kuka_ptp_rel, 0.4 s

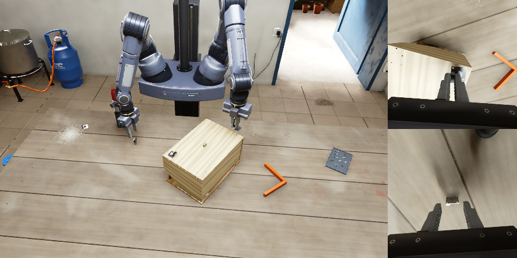R joints -26 59 -44 121 71 21 40, 371 -217 69, 2 6 -100, -94 34 0, 42. L joints -25 35 -43 108 5 42 -37, 432 275 212, -1 0 -100, 38 92 -1, 7. Torso joints 590. Base. Camera 1379 173 1033, -74 -6 -67, -9 100 1

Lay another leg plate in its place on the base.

L: PTP_REL {A1 3.25, A2 2.48, A3 3.70, A4 -2.51, A5 -0.87, A6 -0.62, A7 -6.39}
L: GRIP(0.4)
